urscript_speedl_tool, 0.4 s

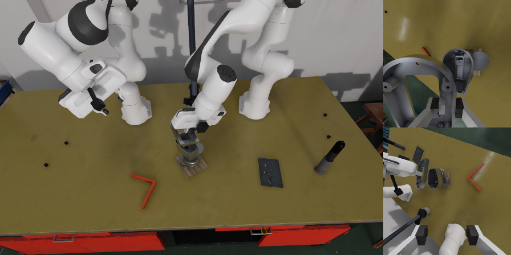R -283 448 517, 47 88 2, -79 43 -44, 56. L -30 611 542, -44 90 -1, 80 40 45, 21. Camera 884, -3 74 67, 100 4 0

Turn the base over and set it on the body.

speedl(in_tool([-0.039, 0.062, -0.081, -0.70, -0.44, -0.58]), a=5) # right
rq_move(75) # right
speedl(in_tool([-0.016, 0.066, 0.069, -0.78, -0.40, -0.15]), a=5) # left
rq_move(254) # left
